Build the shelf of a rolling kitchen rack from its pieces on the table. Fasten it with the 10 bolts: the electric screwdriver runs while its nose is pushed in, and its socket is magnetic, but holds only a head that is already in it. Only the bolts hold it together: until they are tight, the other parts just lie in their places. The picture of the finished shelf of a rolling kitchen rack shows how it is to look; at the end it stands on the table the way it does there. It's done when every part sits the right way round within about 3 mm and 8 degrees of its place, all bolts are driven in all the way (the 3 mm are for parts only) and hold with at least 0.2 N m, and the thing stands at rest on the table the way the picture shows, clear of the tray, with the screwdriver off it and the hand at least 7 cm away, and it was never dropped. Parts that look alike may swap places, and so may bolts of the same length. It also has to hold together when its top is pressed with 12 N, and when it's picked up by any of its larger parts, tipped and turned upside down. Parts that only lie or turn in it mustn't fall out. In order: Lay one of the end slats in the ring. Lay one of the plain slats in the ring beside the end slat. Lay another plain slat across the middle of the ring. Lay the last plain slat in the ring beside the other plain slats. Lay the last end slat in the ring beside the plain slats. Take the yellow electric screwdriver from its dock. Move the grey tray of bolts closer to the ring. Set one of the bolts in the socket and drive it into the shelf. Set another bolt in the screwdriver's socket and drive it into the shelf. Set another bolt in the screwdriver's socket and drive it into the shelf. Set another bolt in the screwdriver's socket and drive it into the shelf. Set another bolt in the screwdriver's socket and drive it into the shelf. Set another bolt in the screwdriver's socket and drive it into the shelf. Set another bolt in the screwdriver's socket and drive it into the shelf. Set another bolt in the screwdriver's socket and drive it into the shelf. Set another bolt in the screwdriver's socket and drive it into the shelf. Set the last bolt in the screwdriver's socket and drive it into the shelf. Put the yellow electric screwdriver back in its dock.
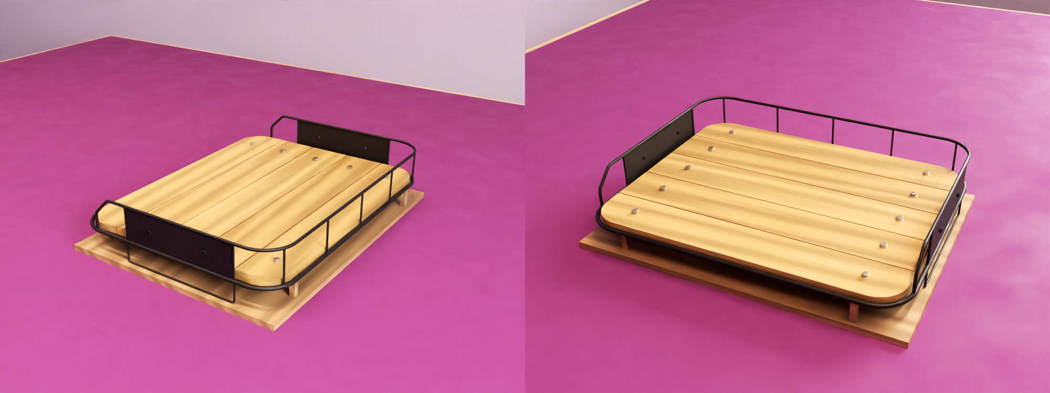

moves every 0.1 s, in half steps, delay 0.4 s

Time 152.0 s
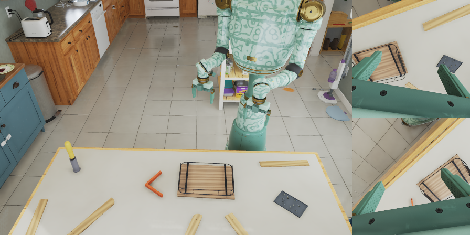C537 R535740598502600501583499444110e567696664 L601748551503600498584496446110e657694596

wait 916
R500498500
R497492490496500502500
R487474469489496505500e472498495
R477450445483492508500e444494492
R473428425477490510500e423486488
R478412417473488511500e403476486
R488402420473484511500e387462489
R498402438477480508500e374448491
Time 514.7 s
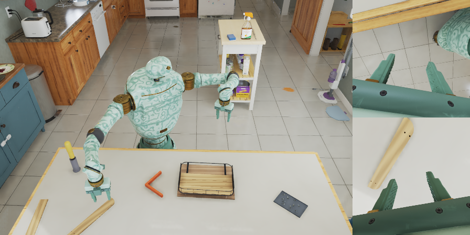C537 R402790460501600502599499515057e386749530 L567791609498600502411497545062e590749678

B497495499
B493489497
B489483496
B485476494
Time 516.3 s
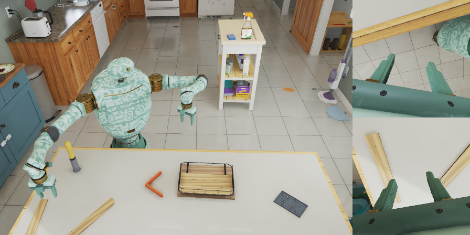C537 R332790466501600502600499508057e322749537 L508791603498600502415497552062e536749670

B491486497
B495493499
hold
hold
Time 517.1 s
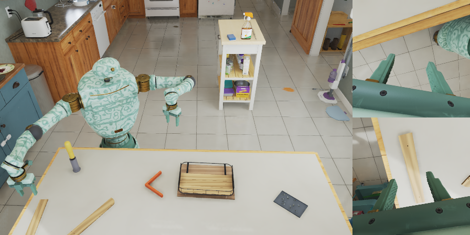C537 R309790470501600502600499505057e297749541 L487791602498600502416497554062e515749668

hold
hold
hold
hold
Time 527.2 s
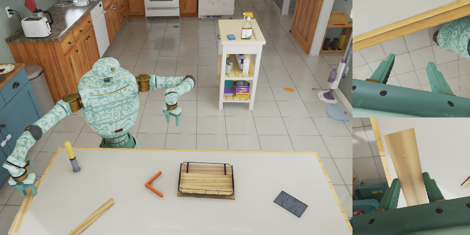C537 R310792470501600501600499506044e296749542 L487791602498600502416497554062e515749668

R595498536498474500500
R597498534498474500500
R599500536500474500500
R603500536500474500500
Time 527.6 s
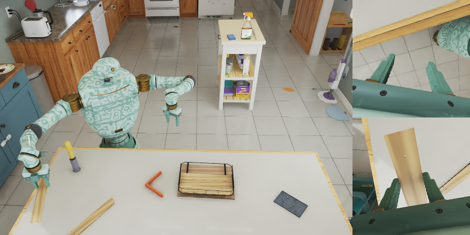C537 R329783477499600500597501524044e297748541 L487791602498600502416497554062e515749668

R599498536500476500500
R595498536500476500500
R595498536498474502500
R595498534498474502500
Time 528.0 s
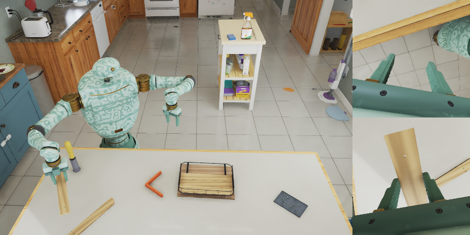C537 R350783485498600499590502543044e303748539 L487791602498600502416497554062e515749668

R595498534498474500500
R593498533498476500500
R591498537498476502500
R591498539498474502500
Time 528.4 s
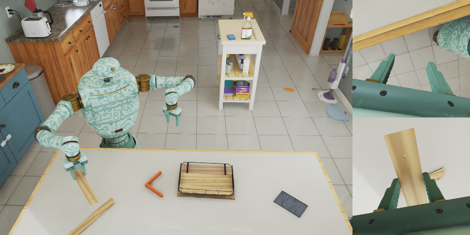C537 R372783493497600497580504559044e314748536 L487791602498600502416497554062e515749668

R591498535498474502500
R591498531498476502500e583506510
R591498531498476502500
R591502531498476502500
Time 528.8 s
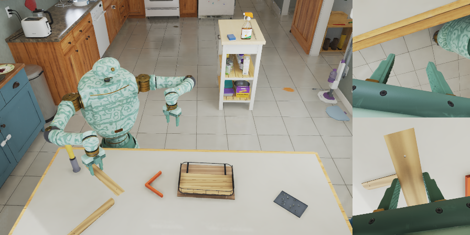C537 R393783501496600496567506574044e329747535 L487791602498600502416497554062e515749668

R592506529498476500500
R582518526498478500500
R564536522498484502500
R547548517498488500500
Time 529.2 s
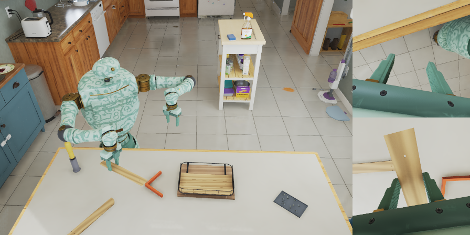C537 R411783508495600494553507584044e348747537 L487791602498600502416497554062e515749668

R527554511
R512556505500496498500
R502554502500498500500
R500548502
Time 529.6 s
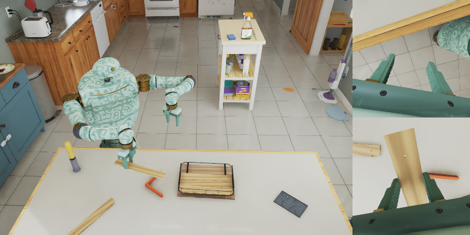C537 R430786515495600493538509592044e365749544 L487791602498600502416497554062e515749668

R500536502
R500520502
R498506502
hold
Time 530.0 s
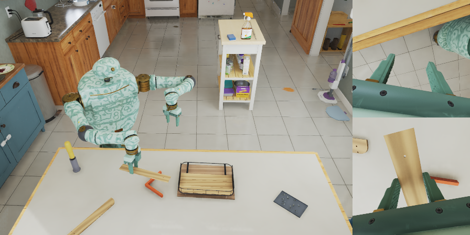C537 R435800517495600493534509594044e368756546 L487791602498600502416497554062e515749668

hold
R500500500
hold
hold
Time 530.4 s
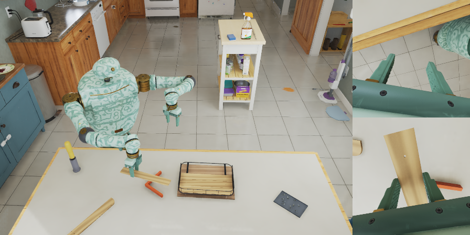C537 R435805517495600492534509594044e368759546 L487791602498600502416497554062e515749668

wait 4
B501501501
B504506505
B509513511
B513518516
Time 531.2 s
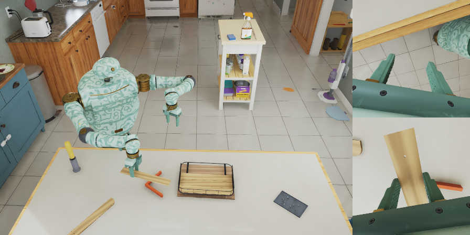C537 R435806517495600492534509594044e368759546 L487791602498600502416497554062e515749668

B515522520
B516525522
R500496502 B517526522
B517524521
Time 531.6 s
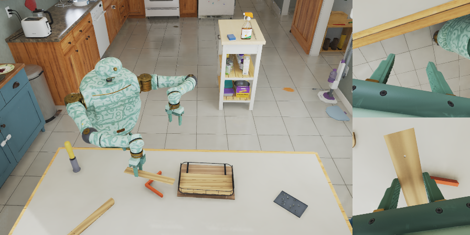C537 R440805518495600492532509594044e373759545 L491791603498600502415497552062e518749670

B515521519
B511516515
B507510509
B503505504
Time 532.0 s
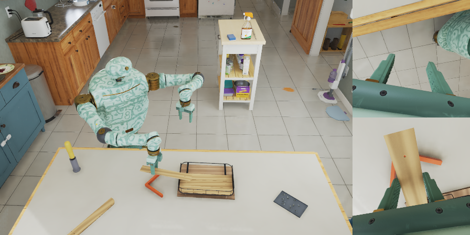C537 R466805522495600492525509596044e394759545 L510791611497600502411497546062e530749678

R496498500500500498500 B503504503
B507507507
B511512512
B513516515
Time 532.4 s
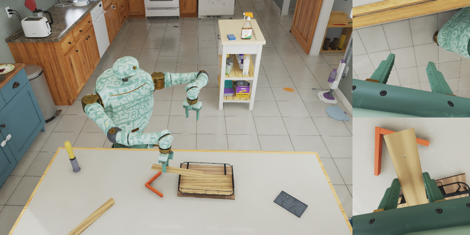C537 R479805525495600492521509597044e408759545 L520791615497600502410497543062e538749684

B516519518
B518521519
B518521520
B517521520
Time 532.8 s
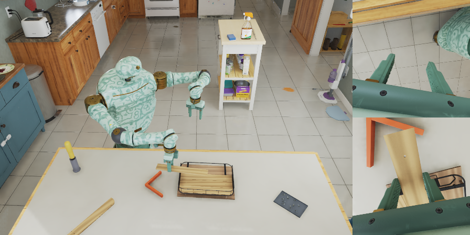C537 R488806526496600492519509598044e415760544 L526791618497600502408497540062e542749687

B516519518
B513515514
B510511510
B506507506
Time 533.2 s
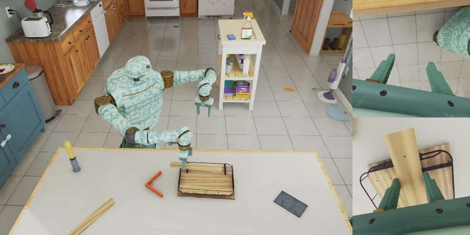C537 R508806531497600492513509599044e433759545 L541791625497600502406497535062e552749694

hold
hold
hold
hold
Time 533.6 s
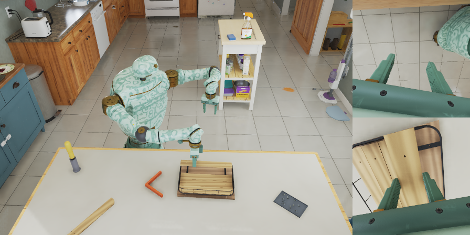C537 R521805535497600491509509599044e447759546 L550791630497600502405497531062e559749700

hold
hold
hold
hold
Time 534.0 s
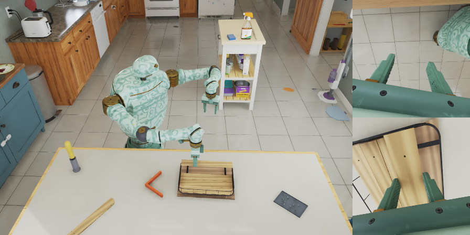C537 R521805535497600491509509599044e449759546 L550791630497600502405497531062e560749701

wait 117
R498502502
R498510502
R498516502
R498520502
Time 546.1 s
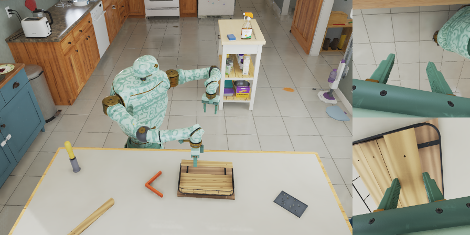C537 R521805535497600491509509599044e449759546 L550791630497600502405497531062e560749701

R498526502
R498532500
R498534500
R502534500
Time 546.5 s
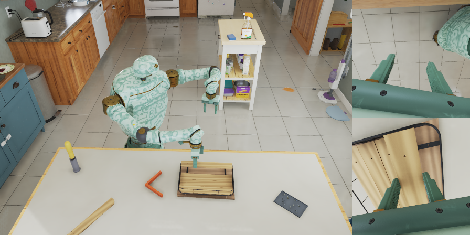C537 R521808535497600491509509599044e448761546 L550791630497600502405497531062e560749701

R502530502
R500522502
R498514500
R498508498
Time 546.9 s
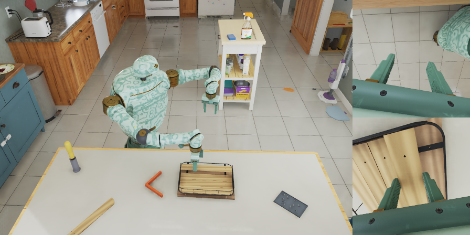C537 R521816535497600491509509599044e448765546 L550791630497600502405497531062e560749701

R498504498
hold
hold
hold
